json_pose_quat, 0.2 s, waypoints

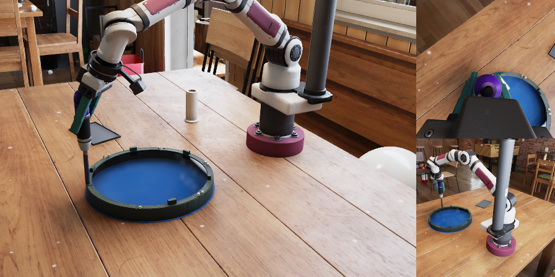R 578 51 185, 32 -30 -90, -69 -72 0, 30. Camera 787 1018 585, -44 -80 -41, -88 47 3
{"arm": {"position": [0.578, 0.051, 0.185], "rotation": [0.084, 0.904, -0.363, 0.209], "gripper": 0.030}}

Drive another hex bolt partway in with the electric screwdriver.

{"arm": {"position": [0.578, 0.051, 0.187], "rotation": [0.083, 0.904, -0.364, 0.208], "gripper": 0.000}}
